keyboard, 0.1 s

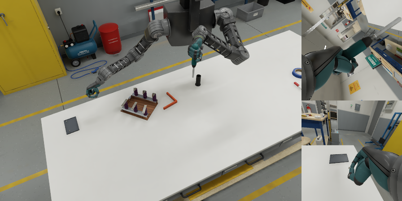R -531 1171 1198, -11 91 -40, -99 -7 11, 0, tips 18 39 106, 19 51 108, 6 44 66, -10 41 59. L 214 751 1028, 37 3 -93, 93 -2 37, 0, tips 36 -63 103, 20 -36 70, 5 -35 69, -9 -32 63. Base. Camera 1340, -6 71 70, 100 8 0

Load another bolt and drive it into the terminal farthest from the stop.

R> d9 f5 w7
